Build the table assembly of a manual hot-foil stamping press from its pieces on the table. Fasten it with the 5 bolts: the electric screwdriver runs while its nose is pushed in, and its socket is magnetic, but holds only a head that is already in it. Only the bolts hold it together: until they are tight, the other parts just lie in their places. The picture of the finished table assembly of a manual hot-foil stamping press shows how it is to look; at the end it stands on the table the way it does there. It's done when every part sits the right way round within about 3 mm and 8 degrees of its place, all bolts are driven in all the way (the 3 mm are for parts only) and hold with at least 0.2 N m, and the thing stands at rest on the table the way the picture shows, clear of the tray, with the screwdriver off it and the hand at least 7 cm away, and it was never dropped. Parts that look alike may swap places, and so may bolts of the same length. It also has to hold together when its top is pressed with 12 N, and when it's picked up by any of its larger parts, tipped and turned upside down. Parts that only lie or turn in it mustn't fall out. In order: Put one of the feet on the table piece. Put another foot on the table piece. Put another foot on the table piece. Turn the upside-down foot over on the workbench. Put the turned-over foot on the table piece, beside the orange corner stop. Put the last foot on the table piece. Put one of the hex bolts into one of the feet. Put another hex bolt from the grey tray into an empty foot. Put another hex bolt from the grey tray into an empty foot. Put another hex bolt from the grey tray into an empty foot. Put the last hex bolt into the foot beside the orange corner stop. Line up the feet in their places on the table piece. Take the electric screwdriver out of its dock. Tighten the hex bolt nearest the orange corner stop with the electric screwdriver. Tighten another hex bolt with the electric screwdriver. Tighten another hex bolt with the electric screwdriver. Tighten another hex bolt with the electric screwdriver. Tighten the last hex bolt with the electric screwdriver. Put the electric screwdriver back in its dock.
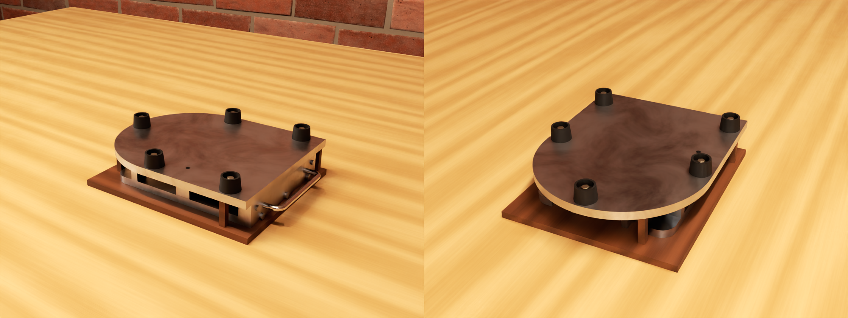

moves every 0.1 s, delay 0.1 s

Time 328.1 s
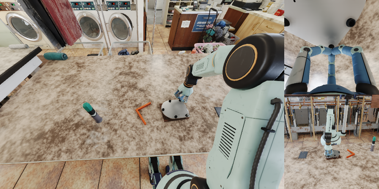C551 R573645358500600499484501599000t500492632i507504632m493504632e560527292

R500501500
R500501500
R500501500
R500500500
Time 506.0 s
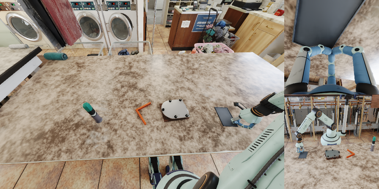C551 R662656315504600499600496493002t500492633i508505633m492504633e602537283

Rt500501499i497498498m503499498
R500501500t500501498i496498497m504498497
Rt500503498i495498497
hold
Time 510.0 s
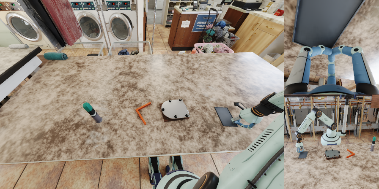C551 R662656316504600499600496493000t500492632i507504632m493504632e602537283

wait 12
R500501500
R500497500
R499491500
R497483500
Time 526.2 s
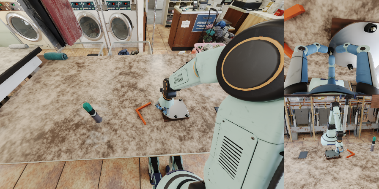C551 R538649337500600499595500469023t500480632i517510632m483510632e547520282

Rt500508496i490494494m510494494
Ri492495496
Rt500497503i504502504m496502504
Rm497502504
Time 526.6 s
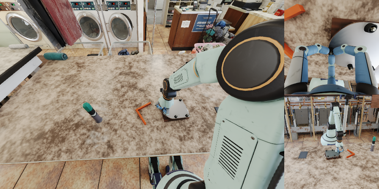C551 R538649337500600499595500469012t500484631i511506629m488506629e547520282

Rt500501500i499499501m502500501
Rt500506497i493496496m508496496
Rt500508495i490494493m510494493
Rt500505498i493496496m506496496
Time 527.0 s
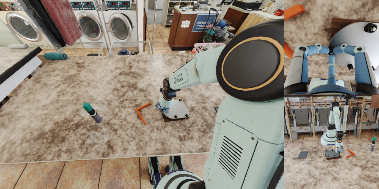C551 R538649337500600499595500469012t500485631i512506631m489507631e547520282

Rt500504499i495498498m504497498
Rt500503500i497498499m503498499
Rt500501499i499499499m501499499
Rt500499499i501500499m500500499
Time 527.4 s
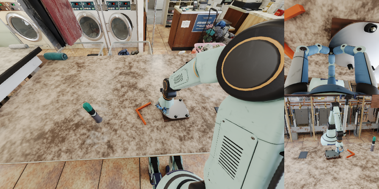C551 R538649337500600499595500469012t500485632i511507631m488507632e547520282

Rt500497499i503501499m498501499
Rt500495500i504502500m496502500
Rt500496500i503502500m497502500
Ri503502501m496502501
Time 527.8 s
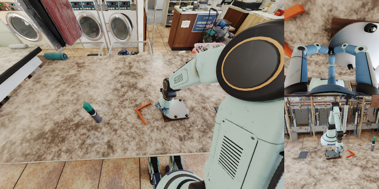C551 R538649337500600499595500469020t500480632i515508631m485509631e547520282

Rt500499501i503502501
Rm498501501
Ri502501501m498501501
hold
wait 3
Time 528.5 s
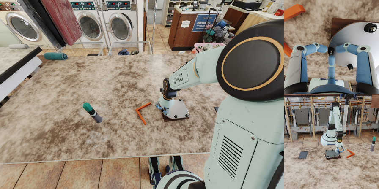C551 R538649337500600499595500469025t500479633i518510632m482510632e547520282

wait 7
Rt500496500i503502500m497502500
R501500501
R502500501t500497500
hold
hold
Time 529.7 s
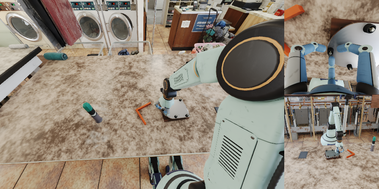C551 R539649337500600499595500469032t500476632i521512632m479512632e547520283

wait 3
Rt500506500i496498500m504498500
hold
Rm504498500
Rt500500499i499499500m501499500
Rt500502499i496498498m504497498
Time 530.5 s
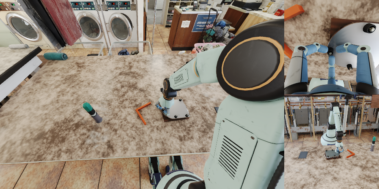C551 R538649337500600499595500469023t500481632i517510632m483510632e547520283

Rt500505497i492496495m508495495
Rt500507496i490494493m510494493
Rt500507497i492495495m508495495
Ri495497498
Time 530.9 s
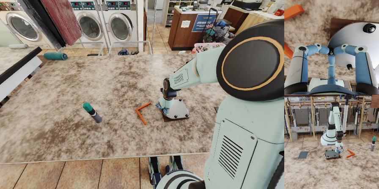C551 R538649337500600499595500469012t500485630i511507628m488507629e547520283

hold
Rt500506497
Rt500505497m506497497
Rt500503498i497498499m503498498
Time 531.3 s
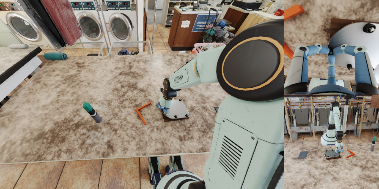C551 R538649337500600499595500469012t500485631i511507629m488507630e547520282

Rt500500499i500499500m500499500
R500501500t500498500i502501500m498501500
Rt500496500i503502500m497502500
hold
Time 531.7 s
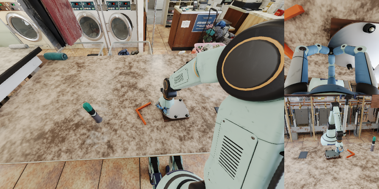C551 R538649337500600499595500469014t500484631i512507629m487507630e547520283

Rt500497500i503502501m497502500
Rt500498501i503502502m497501501
Rt500498501i503502503m497501502
Ri503501502m498501502
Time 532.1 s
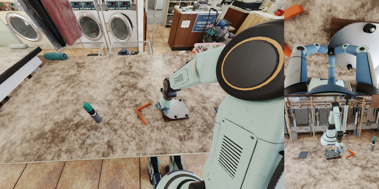C551 R538649337500600499595500469022t500480632i516510631m483509631e547520283

Ri502501502
Rm499501501
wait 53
R500498500
R500494500
R500486500
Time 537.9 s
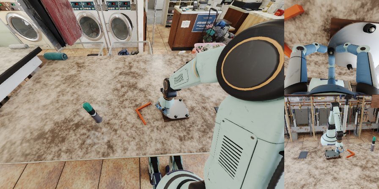C551 R538648337500600499595500469026t500479632i518510633m482510633e548519282

R499476500
R500470499
R501469499500498500500
R504472499500495500500
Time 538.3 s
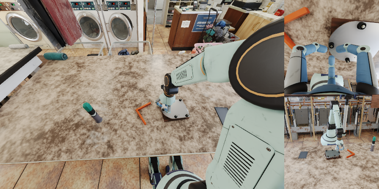C551 R538638337499600499595500470026t500479632i518510633m482510633e549515274

R506478499500491500500
R508482499500488500500
R511483498500485500500
R512484497499483500500
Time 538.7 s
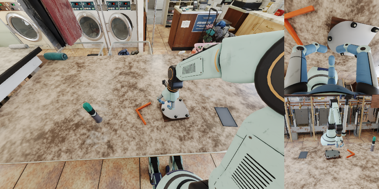C551 R541628337499600500599501484026t500479632i518510633m482510633e550512268

R512484496500482500500
R511484496500482500500
R511484496500483499500
R511485497500483499500
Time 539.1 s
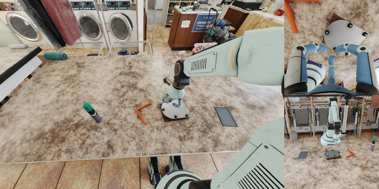C551 R546621335499600499599501511026t500479632i518510633m482510633e551510262

R512484497499482500500
R513483497499482500500
R513483497500482500500
R512485496500483500500
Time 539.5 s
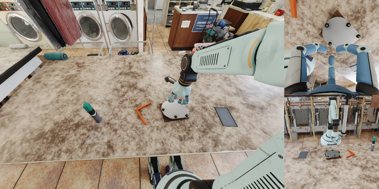C551 R552614334499600499593501537026t500479632i518510633m482510633e552508257

R511486497500484500500
R510488498500486499500
R508490498500489499500
R506492498499492500500
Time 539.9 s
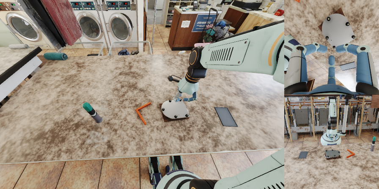C551 R556608333500600499582501557026t500479632i518510633m482510633e552507254

R504494499500495500500
R503497500500497500500
hold
R501500500500499500500
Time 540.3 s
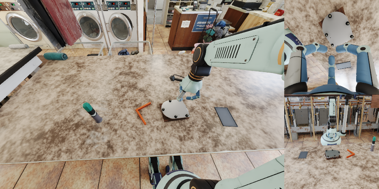C551 R558606332499600499578501563026t500479632i518510633m482510633e552507253

R500500500
hold
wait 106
Rt500497500i503502500m497502500
R501503503
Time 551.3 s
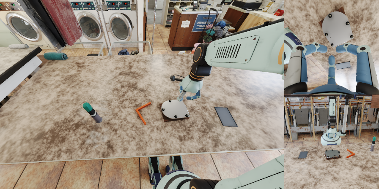C551 R558606332499600499577501563026t500479632i518511633m482510633e552507253

R503507506500501500500
R507513511500502500500
R510519515500503500500
R513527521500504500500
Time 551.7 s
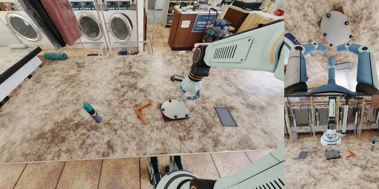C551 R560610335499600499579501562032t500476632i521512633m479512633e553509260

R514532524500504500500
R516535526500505500500
R516535527501505499500
R515532526501504499500
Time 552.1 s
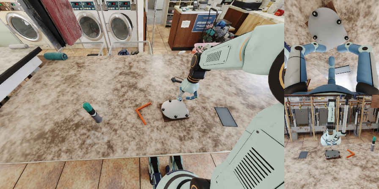C551 R566624346499600498583502556032t500476632i521512633m479512633e556516276

R514529524501503500500
R512524519501502500500
R510520514
R507514510
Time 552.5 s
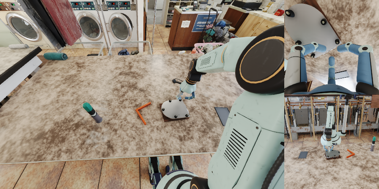C551 R572636355499600499585501553032t500476632i521512633m479512633e559523287

R504509506
R502505504
R501504502
hold
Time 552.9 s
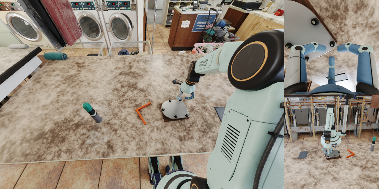C551 R574640358499600499585501553032t500476632i521512633m479512633e560525290

hold
hold
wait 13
R500501500i501500500
R499505500
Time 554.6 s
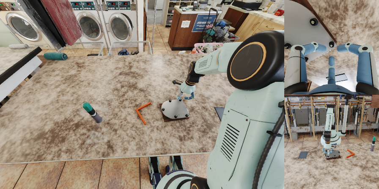C551 R574640358499600499585501553032t500476632i521512633m479512633e560525290

R499510500
R499514500
R499516500
R499515500
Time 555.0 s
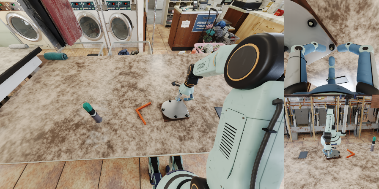C551 R573646358499600499585501553033t500476632i521512633m479512633e560527293

R499511500
R500507500
R501505501
hold
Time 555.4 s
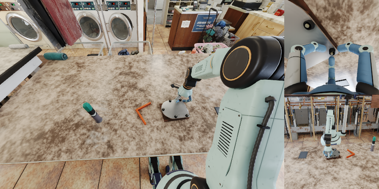C551 R573649358499600499585501553033t500476632i521512633m479512633e560529294

hold
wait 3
Rt500505500i495497500m504497500
hold
Rm504497500
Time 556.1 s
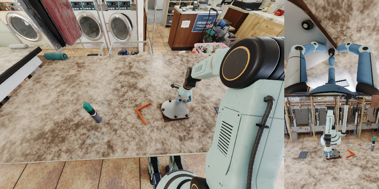C551 R573649358499600499585501553028t500478632i520511633m481511633e560529295

Rt500499500i499499499m501500499
Rt500502499i496497497m504498497
Rt500505497i492495495m508496495
Rt500508496i490494494m510494494
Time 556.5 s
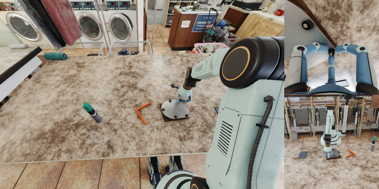C551 R573649358499600499585501553020t500481632i515508631m484509631e560529295

Ri492496495m508495496
Rt500504499i495498498m505497498
Rt500505498i493497497m507497497
hold
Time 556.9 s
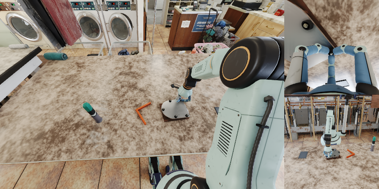C551 R573649358499600499585501553012t500485630i511506630m488507630e560529295

Rt500504498i494497496
Rt500502499i497498498m504498498
Rt500500499i500500499m500500499
Rt500498500i502501500m498501500
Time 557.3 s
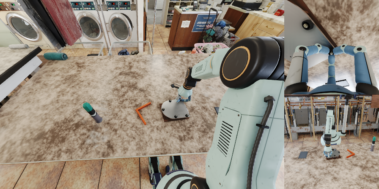C551 R573649358499600499585501553012t500485631i511506630m488507630e560529295

Rt500496500i504502500m496502500
Ri503502500
Rt500497501i504502501m497502501
Ri503502502m497502502
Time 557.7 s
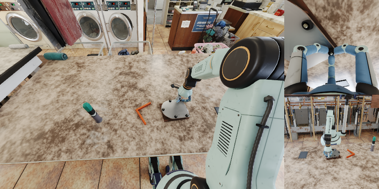C551 R573649358499600499585501553019t500481631i514508630m485508630e560529295

Rt500498501i503502502
Rt500499501
Rt500499501m499501501
hold
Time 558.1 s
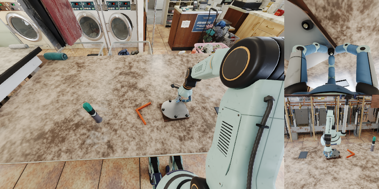C551 R573649358499600499585501553024t500479632i517510632m483510632e560529295

hold
hold
hold
hold
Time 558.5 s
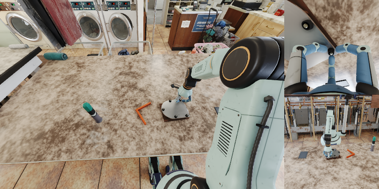C551 R573649358499600499585501553025t500479633i518510632m482510633e560529295

hold
hold
hold
hold
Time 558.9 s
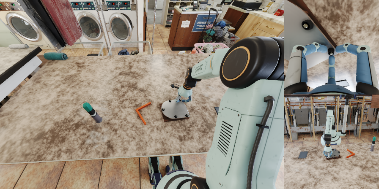C551 R573649358499600499585501553025t500479633i518510632m482510633e560529295

hold
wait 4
R500496499
R500492499
R500488495
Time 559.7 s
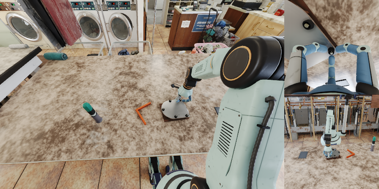C551 R573648358499600499585501553025t500479633i518510632m482510633e560528293

R500486491t500497500i503502501m497502500
R501484483500501500500
R503485475
R504489467499503500500
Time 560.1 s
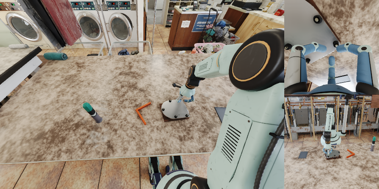C551 R574641351500600500585501552031t500476633i520511633m480512633e559522286

R504496462499506500500
R505500461499507500500
R504501463499506500500
R503500470500505500500
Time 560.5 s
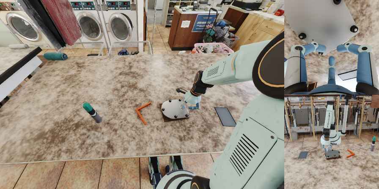C551 R576640334499600499590501544032t500476633i520512633m479512633e559516276

R502500477500504500500
R502500484
R501500490499501500500
R501500493499501500500
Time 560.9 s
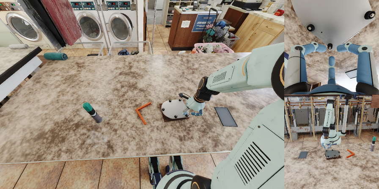C551 R576640327499600499591501540032t500476633i520512633m479512633e558513271

R501499496
hold
hold
hold
hold
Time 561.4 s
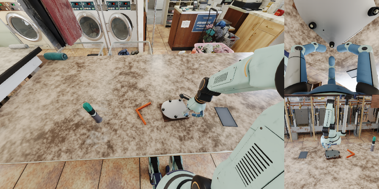C551 R577640326499600499592501540032t500476633i520512633m479512633e558513270

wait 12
R500502500
R501507500
R501512500
R501515501
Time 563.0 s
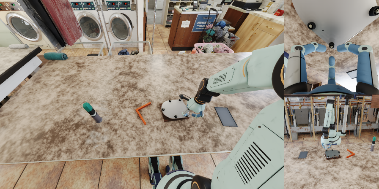C551 R577643326499600499592501540032t500476633i520512633m479512633e559514273

R500515501
R500513500
R501509500
R500506500
